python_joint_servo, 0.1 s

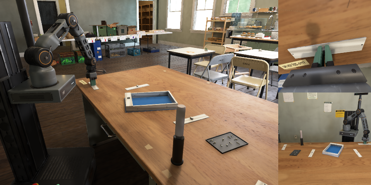R joints -61 47 111 1 23 35, 260 362 17, 0 0 -100, 43 -90 0, 7. Torso joints 510. Base. Camera 612 -1064 514, 2 93 -38, 100 -3 -2
arm.servo_j([-1.061, 0.814, 1.937, 0.011, 0.396, 0.609])
arm.gripper.move(0.007)
torso.move(0.510)
base.move(0.000, 0.000, 0.000)

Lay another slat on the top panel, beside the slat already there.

arm.servo_j([-1.060, 0.806, 1.941, 0.011, 0.399, 0.607])
arm.gripper.move(0.000)
